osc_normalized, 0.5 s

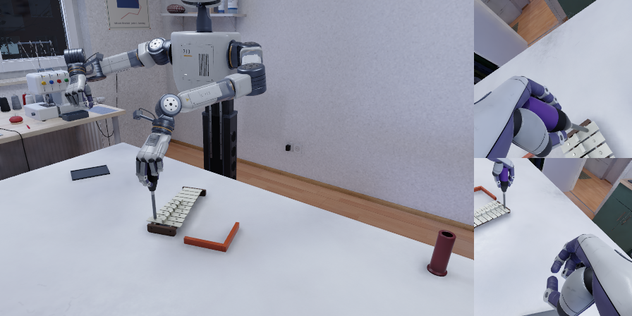R 521 -262 291, -11 30 -95, 94 34 0, 0, tips 17 37 106, 19 58 108, 6 44 74, -10 40 66, -22 39 59. L 752 155 174, -1 2 -100, -100 0 1, 27, tips 15 -23 124, 24 -65 125, 7 -65 125, -10 -44 56, -22 -42 51. Base. Camera 1510 714 617, -87 -33 -38, -36 93 1

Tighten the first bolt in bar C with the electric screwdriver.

[0.000, 0.000, 0.000, 0.000, 0.000, 0.000, 0.99, 0.000, 0.000, 0.000, 0.000, 0.000, 0.000, 0.000, 0.000, 0.000, 0.000, 0.000, 0.000, 0.000, 0.000, 0.000, 0.003, 0.001, -0.024, 0.000, 0.000, 0.000, 0.74, 0.000, 0.000, 0.000, 0.000, 0.000, 0.000, 0.000, 0.000, 0.000, 0.000, 0.000, 0.000, 0.000, 0.000, 0.000, 0.000, 0.000, 0.000]
